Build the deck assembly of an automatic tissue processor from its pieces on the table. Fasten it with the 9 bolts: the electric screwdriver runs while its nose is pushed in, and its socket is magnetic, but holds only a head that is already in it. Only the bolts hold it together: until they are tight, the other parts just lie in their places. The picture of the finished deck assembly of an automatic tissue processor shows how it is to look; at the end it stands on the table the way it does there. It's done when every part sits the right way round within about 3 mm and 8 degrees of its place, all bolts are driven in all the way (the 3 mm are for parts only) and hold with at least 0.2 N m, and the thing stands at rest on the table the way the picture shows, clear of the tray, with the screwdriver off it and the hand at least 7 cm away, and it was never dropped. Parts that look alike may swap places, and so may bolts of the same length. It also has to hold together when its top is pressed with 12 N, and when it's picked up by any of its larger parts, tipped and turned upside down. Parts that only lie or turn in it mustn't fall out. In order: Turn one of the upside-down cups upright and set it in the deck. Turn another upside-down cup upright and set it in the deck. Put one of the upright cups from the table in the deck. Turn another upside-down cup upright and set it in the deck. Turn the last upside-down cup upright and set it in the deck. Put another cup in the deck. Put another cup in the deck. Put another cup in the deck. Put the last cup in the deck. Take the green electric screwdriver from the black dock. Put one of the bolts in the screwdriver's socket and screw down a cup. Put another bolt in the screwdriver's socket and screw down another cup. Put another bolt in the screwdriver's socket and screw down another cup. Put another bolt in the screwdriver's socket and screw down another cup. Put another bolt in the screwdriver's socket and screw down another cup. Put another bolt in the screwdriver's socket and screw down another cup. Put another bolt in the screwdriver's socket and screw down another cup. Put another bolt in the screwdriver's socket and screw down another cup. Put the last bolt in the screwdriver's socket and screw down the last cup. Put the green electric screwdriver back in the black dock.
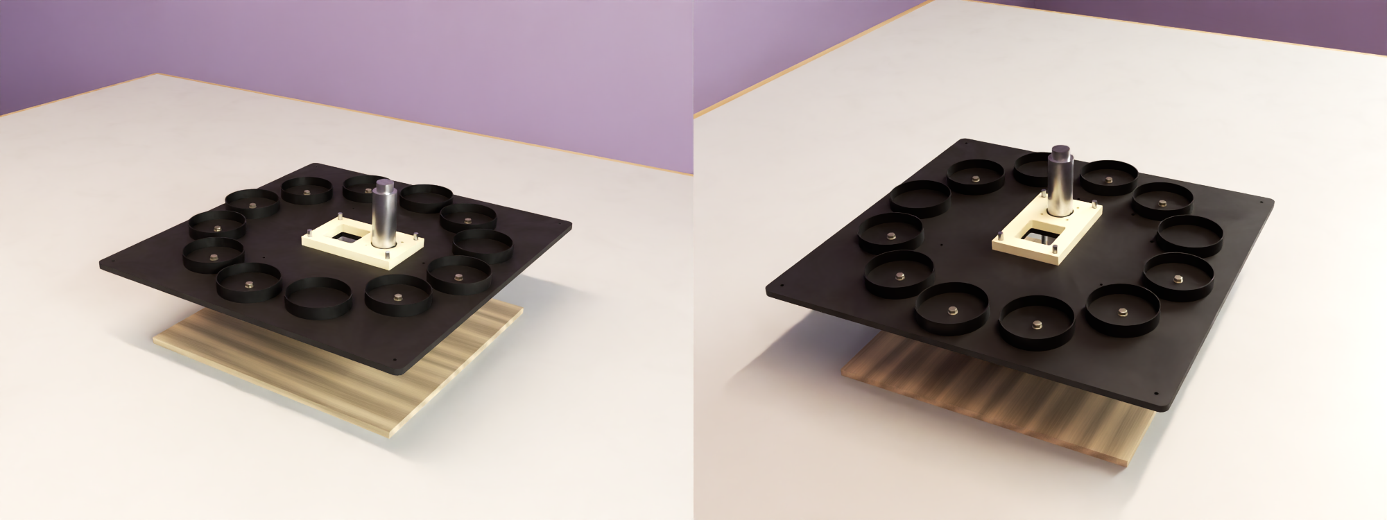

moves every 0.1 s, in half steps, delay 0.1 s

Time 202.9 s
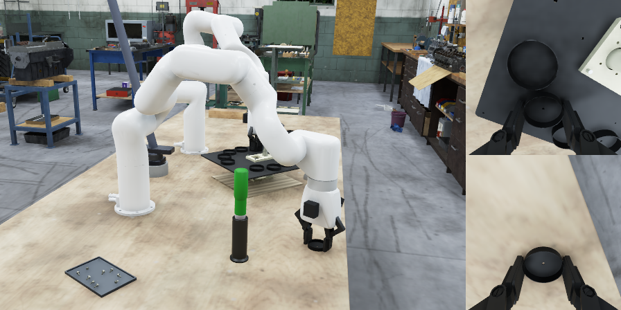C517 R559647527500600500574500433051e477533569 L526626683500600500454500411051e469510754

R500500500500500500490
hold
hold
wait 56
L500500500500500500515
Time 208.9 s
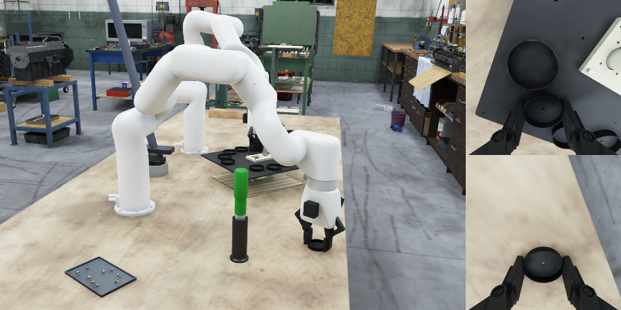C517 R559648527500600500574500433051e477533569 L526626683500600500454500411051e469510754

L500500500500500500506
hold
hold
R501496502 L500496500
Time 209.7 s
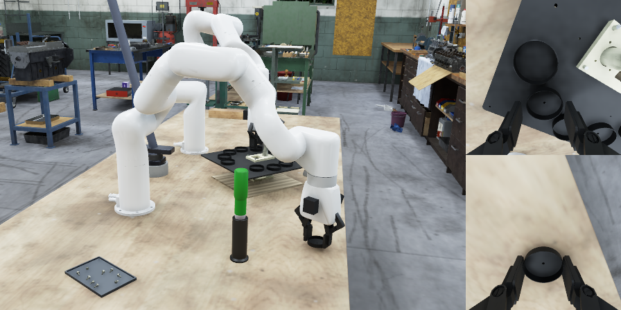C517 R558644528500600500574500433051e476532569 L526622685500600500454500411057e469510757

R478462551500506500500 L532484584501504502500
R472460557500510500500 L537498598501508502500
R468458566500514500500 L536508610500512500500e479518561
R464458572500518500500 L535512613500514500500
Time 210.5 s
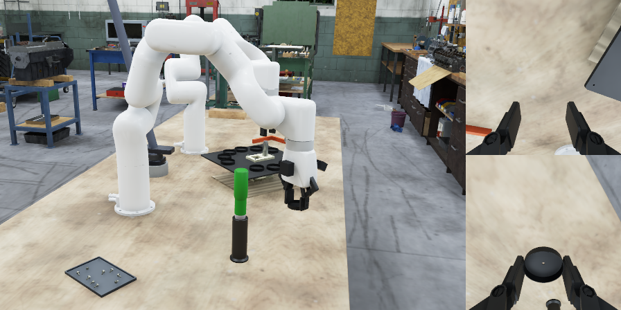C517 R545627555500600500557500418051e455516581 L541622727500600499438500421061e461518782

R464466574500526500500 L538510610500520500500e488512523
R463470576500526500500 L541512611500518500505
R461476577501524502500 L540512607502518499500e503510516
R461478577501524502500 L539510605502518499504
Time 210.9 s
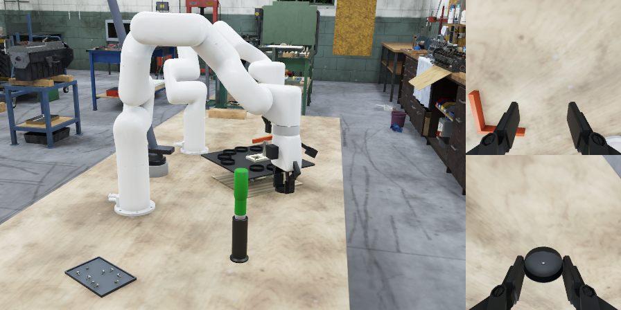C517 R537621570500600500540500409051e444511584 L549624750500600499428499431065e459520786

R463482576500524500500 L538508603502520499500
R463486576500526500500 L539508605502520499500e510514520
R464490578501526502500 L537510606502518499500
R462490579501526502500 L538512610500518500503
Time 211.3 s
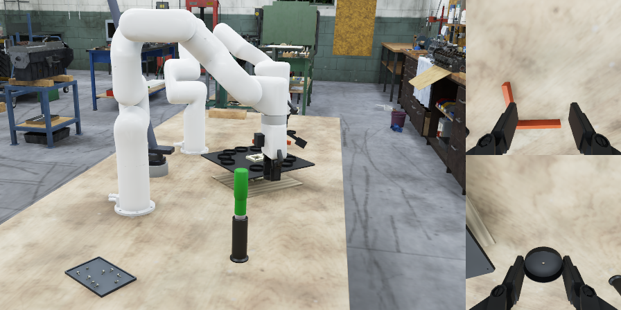C517 R530618586500600499523499403051e434510586 L557626772500600500419500441068e461523791

R461494577500524500500 L539510605500520500500
R460496581502524499500 L539510612499520498500
R459500578502524499500 L535510606501520497500
R459500578500524500500 L534512604502518499500
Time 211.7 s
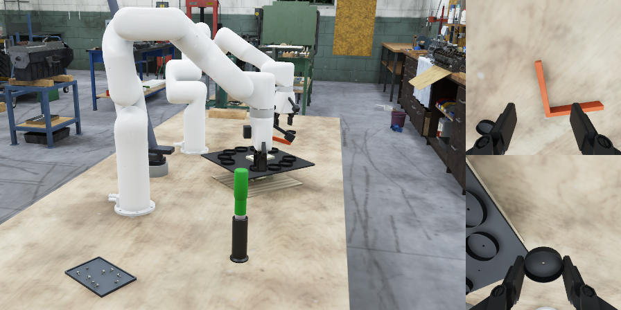C517 R521617602500600500505500400051e427509587 L565629794500600499412500453071e465529798

R461502577500524500500 L538510603502518499500
R463502576501522502500 L540510607500516500500
R465504569503516501500 L539510605500514500500
R464506566500510500500 L536514604502512499500
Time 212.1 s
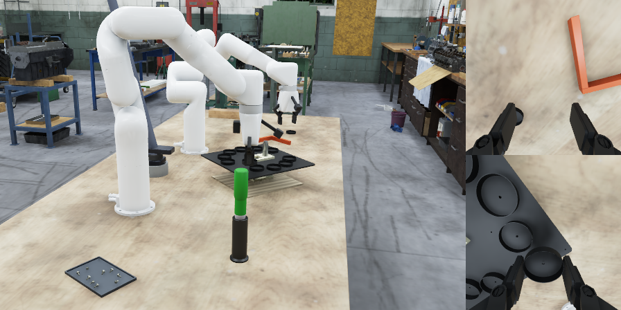C517 R514618618500600500490500400051e424509587 L572631816500600499407499464071e472538805

R470508553500506500500 L533516594502510499500
R476512545500504500500 L530518585
R483518533 L521524562
R487520525502502499500 L516528543502502499500
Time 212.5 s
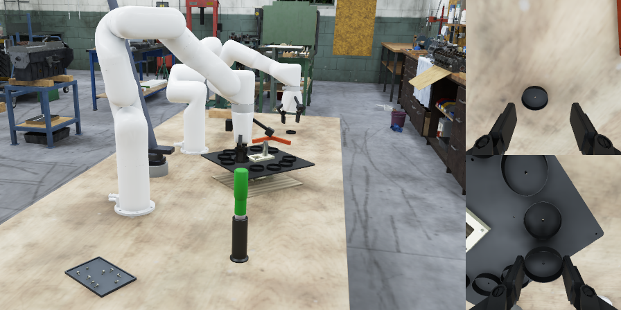C517 R508620627500600499487499401051e424509588 L578635833500600500405499468071e478547809

R495516512 L508528520
R499514503 L504522507
hold
R502504499
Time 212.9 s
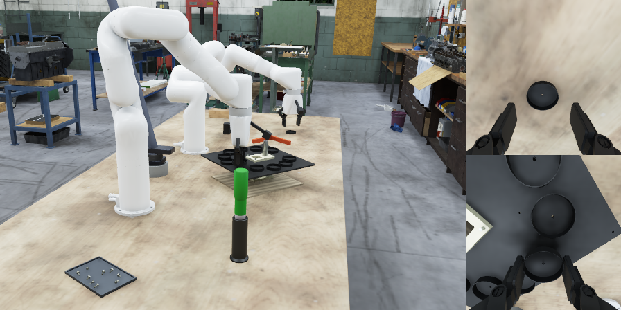C517 R508623629500600500486500401051e425509589 L579640836500600500405500469071e480550811

hold
R500500500
L500500500
hold
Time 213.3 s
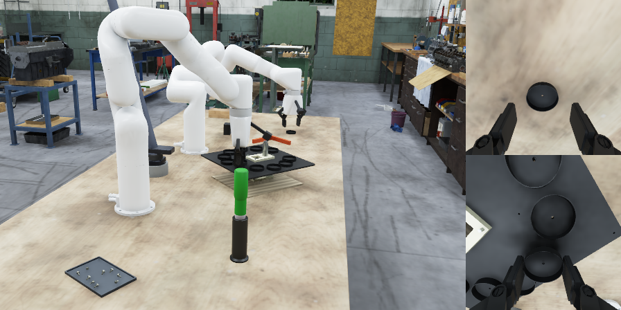C517 R508623629500600500486500401051e425509589 L579640836500600500405500469071e480550811

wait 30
R500502500 L500504500500500500503
R500504500 L501512502
R499508498 L501520502500500500495
R499510498 L501524502
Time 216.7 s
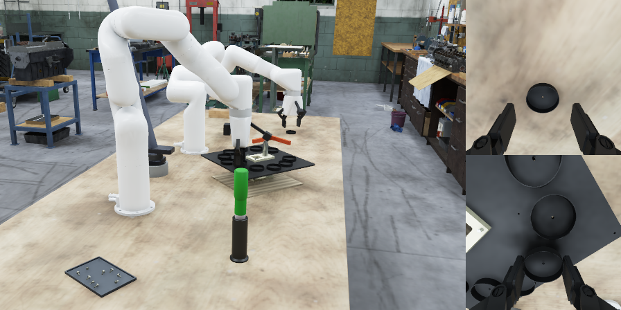C517 R508624629500600500486500401051e426509589 L579642836500600500405500469074e480551811

R500512500 L503524501500500500490
R500510500 L500526500
R500508500 L500522500
R500506500 L498516501
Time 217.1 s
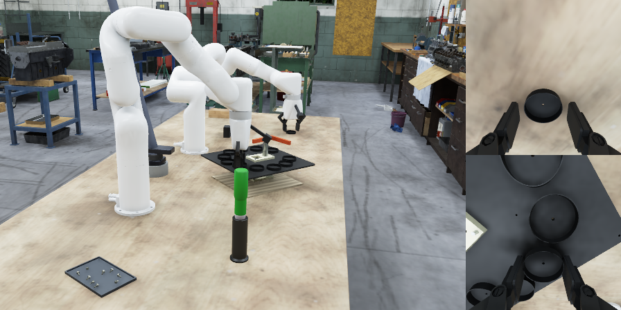C517 R508626629500600500486500401051e427509589 L579646837500600500405500469064e481553812

R500504500 L500512500
hold
L500502500
hold
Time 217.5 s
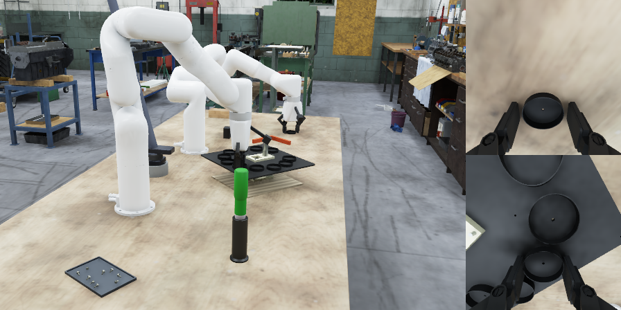C517 R508626629500600500486500401051e427509590 L579648836500600500405500469064e481554812

L500500500499500498460
L500500500499500498460
L500500500500500500460
L499500498500500500460
L502500499500500500460
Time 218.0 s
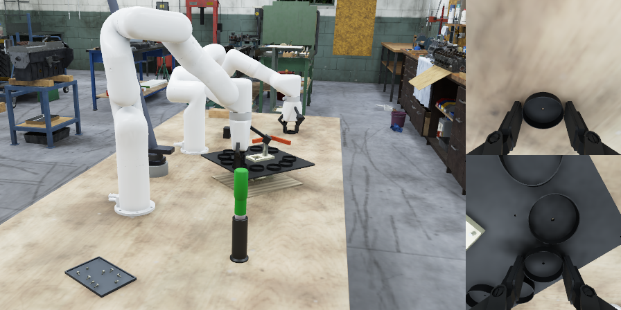C517 R508626629500600500486500401051e427509590 L579648837500600500405500469051e481553812

L500502500500500500490
L500502500500500500490
L500502500500500500490
hold
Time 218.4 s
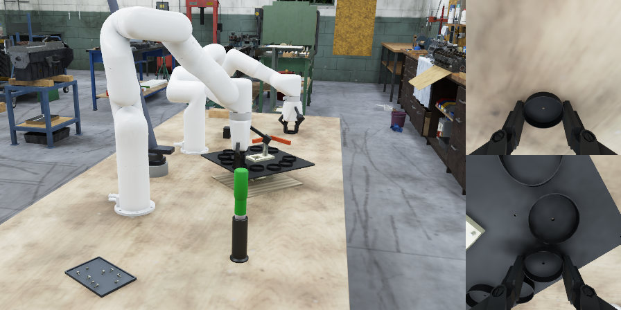C517 R508626629500600500486500401051e427509590 L579648836500600500405500469051e481554812

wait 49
R500500500500500500514
R500500500500500500506
hold
hold
R500498500 L499498498
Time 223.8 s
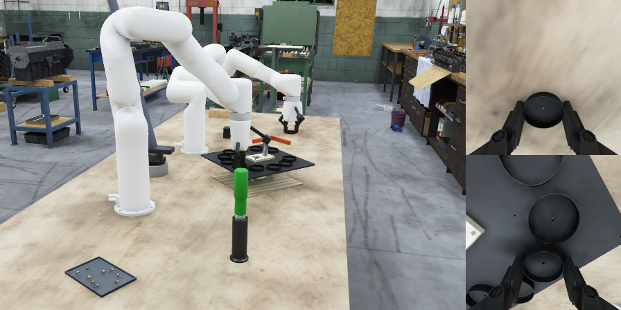C517 R508626629500600500486500401057e427509590 L579648836500600500405500469051e481554812

R500486500 L499488496
R501470496498500501500 L498474486
R504456474497498503500 L496466459
R507456441494494506500 L491472425
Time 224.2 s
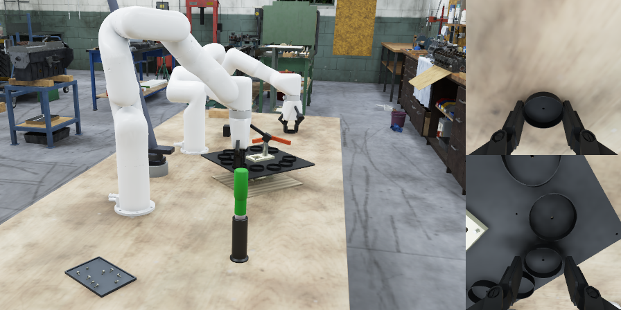C517 R508623629500600500486500401057e425509589 L579646835500600500405500469051e480552812

R507468408486488515500 L486478402
R505484389477480526503 L482478395
R506496379468472537500 L482478395
R509498380464466545497 L484482394
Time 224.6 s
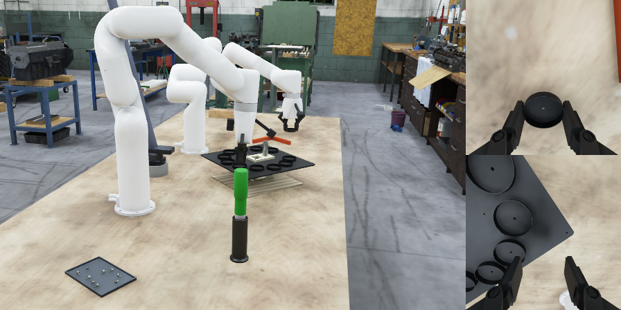C517 R509617612491599490495490401057e423509588 L576640818500600501405501469051e476544808

R510498377462464552500 L486480393
R511500379463466556500 L483484392
R511500381466468559500 L478484389e496464472
R512500377467470563500 L476484388
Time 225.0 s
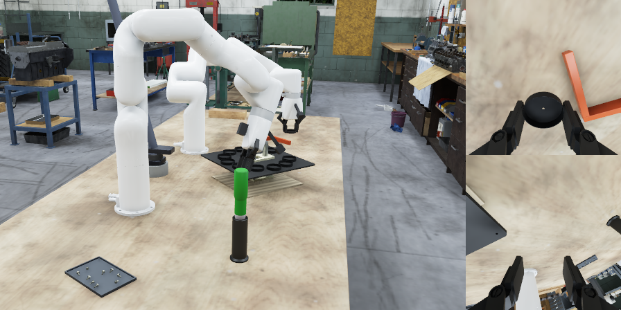C517 R511616585463583459530469410054e447512590 L573636793500600500405500469051e474535802

R510498377470472564500 L476484390
R509496380470474566500 L477486392
R511496379473478567500 L481484391
R512498377473482569503e599572509 L485482390
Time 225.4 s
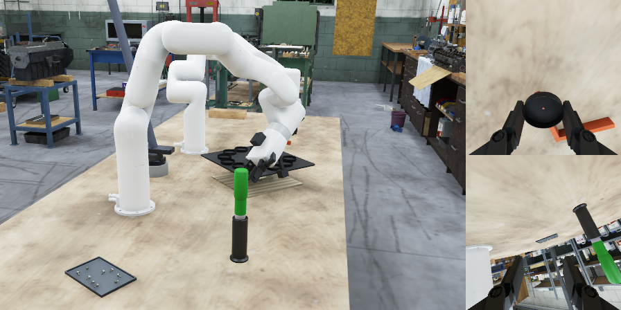C517 R513615561442552437559473424054e467522591 L568633770500600500405500469051e474529797

R511496381477486568500 L485482392
R510496390478490563500 L483484390
R507498395482494552500 L482484388
R507500408487496538495 L482484388
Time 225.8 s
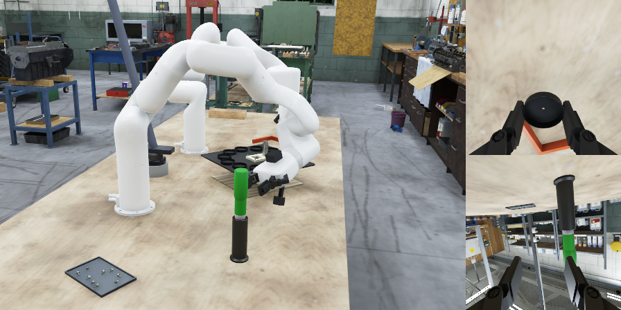C517 R515615537433513427573492432057e483536590 L564629748500600500405500469051e478526790

R507498422492496521500 L483484390
R503500441495498512500 L481484393
R495500458499498504505 L481482393e530492468
R490502474 L480478389
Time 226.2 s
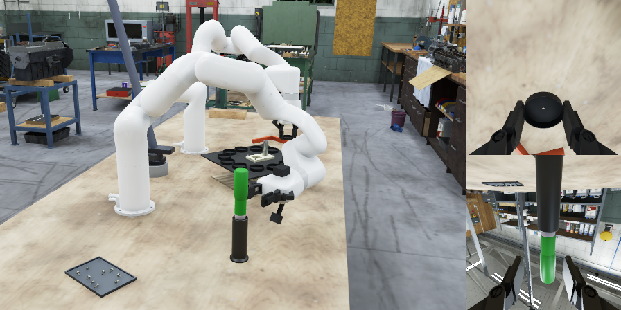C517 R516614523433500426574500433052e486541587 L561626725500600500405500469051e484523783

R492498488 L478478389
L480480395
L481484393
L481486391
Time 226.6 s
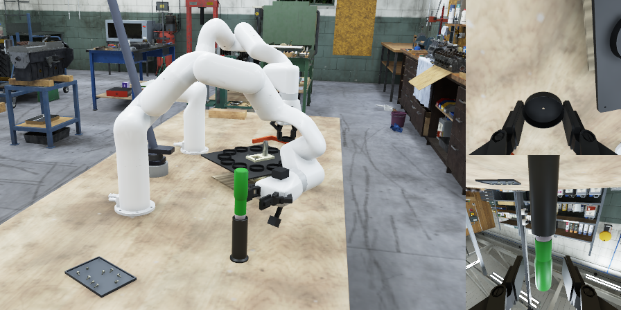C517 R515614520433500426574500433052e485540586 L556622703500600500405500469051e490520773

L481488393e536500447
L484488394
L487492404
L487494412
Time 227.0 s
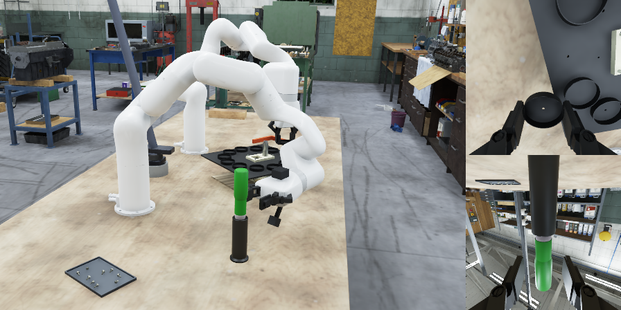C517 R515614520433501425575500433052e485540586 L553620683499600500405499469051e496521764

L489504430
L493514452
L497522476
L500520492
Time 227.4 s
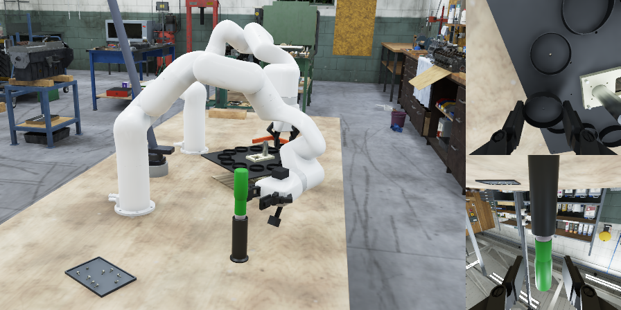C517 R515614520433501425575500433052e485540586 L551621668499600500405500469051e503523755

hold
hold
hold
L500500500
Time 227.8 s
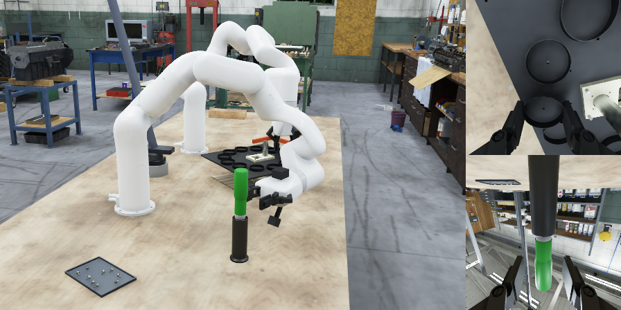C517 R515614520433500425575500433052e485540586 L551623667500600500405500469051e503524755

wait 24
L500502500
L501504502
L499506503
L499510503
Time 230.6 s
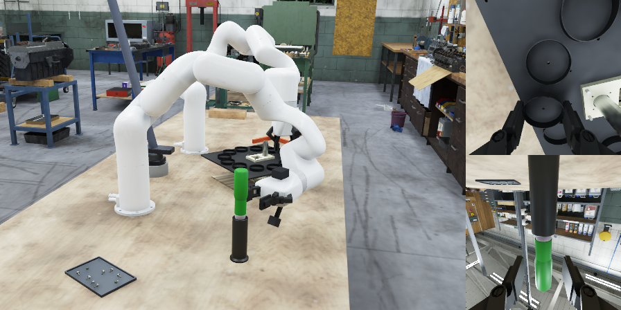C517 R515614520433500425575500433052e485540586 L551624667500600500405500469051e504524755

L499512503
L500512500
L500508500
L499506498
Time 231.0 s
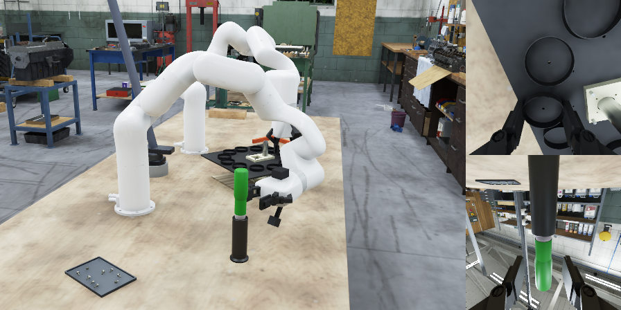C517 R515614520433500425575500433052e485540586 L550626668500600500405500469051e505525755

hold
L500502500
hold
hold
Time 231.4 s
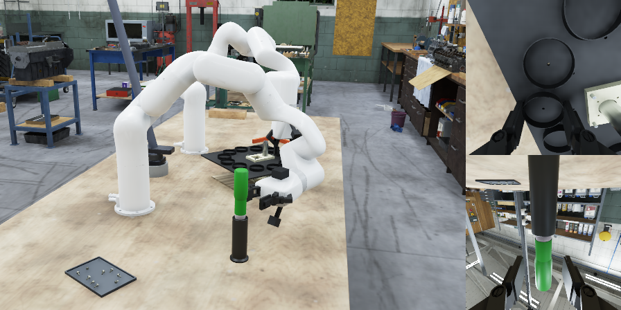C517 R515614520433500425575500433052e485540586 L551627668500600500405500469051e505525755

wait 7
R500500500500500500503
R496500495498500501503
R488500487500500500494
R475502472
R464498459
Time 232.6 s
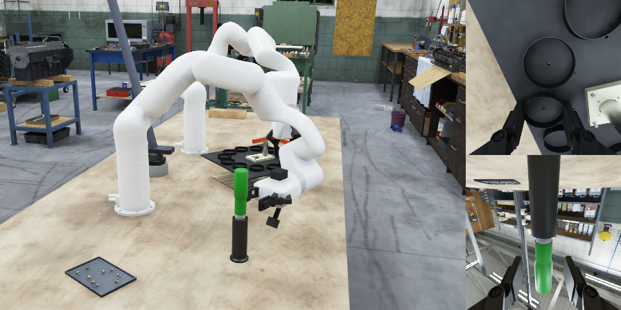C517 R512614518433500425575500433046e485539585 L551627668500600500405500469051e505525755

R462498457
R468498464
R478500475500500500500
R483500480
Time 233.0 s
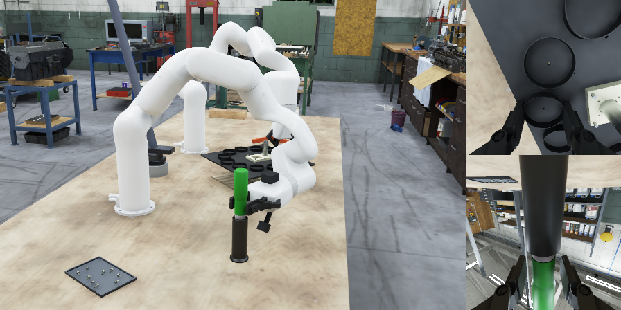C517 R506614510433500426574500433046e482536583 L551627668500600500405500469051e505525755

R490498488
hold
hold
R500500500500500500460
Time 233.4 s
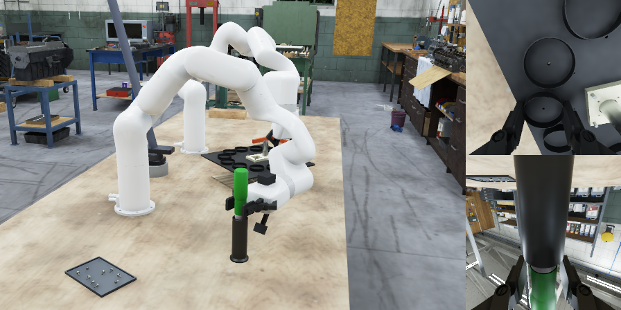C517 R505614509433500426574500433046e482535582 L551627668500600500405500469051e505525755

R500500500500500500460
R500500500500500500460
hold
R500500500500500500460
hold
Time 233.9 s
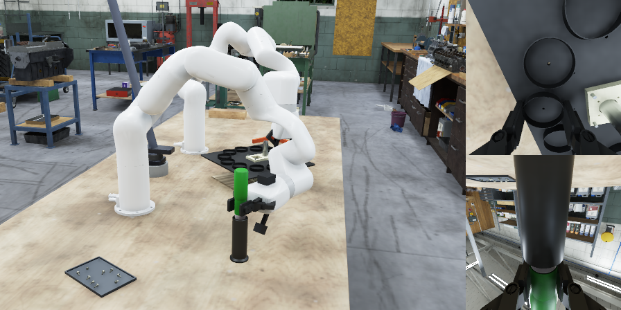C517 R505614509433500426574500433029e482535582 L551627668500600500405500469051e505525755

hold
hold
hold
hold
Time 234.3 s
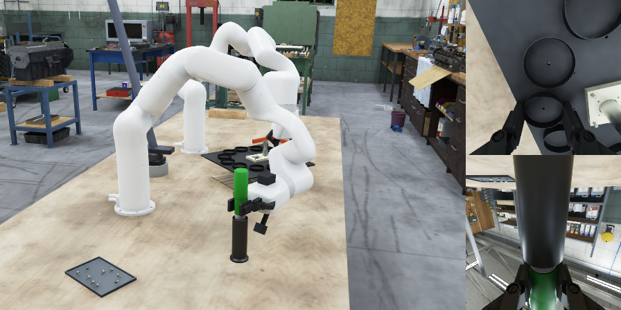C517 R505614509433500426574500433029e482535582 L551627668500600500405500469051e505525755

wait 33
L500500500500500500514
L500500500500500500506
hold
hold
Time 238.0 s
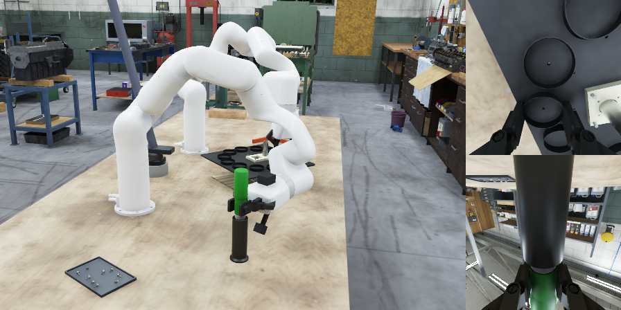C517 R505614509433500426574500433029e482535582 L551627668500600500405500469053e505525755

hold
R500488500 L500490500
R500472500 L500474500
R502446499 L496448499
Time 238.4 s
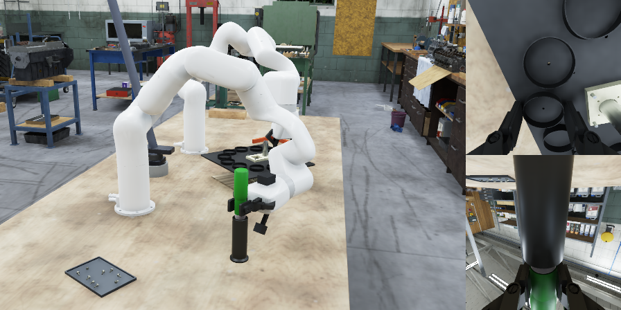C517 R504613509433500426574500433029e481534582 L550625668500600500405500469057e504524755

R501424497 L487424500500500500504
R500402500 L478404496500502500500
R500388500 L470394497500506500503
R501382504499500498500 L461392497501508502500
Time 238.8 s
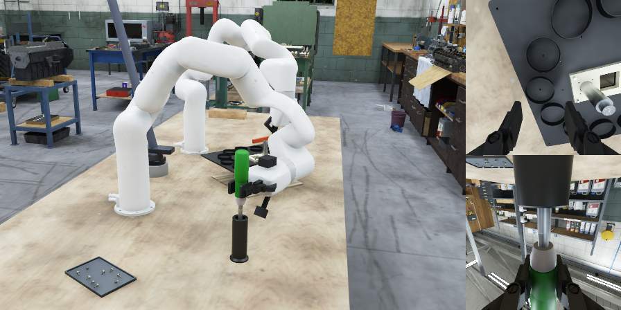C517 R505596509433500426574500433029e471525583 L547609668501600499405500470061e495519758

R500384506499502498500 L458396498501510502500
R501388523503506489500 L455392497501512502500e478494524
R503398543508510479500 L456392499503512501500
R507416565512516465500 L458390500503512501500
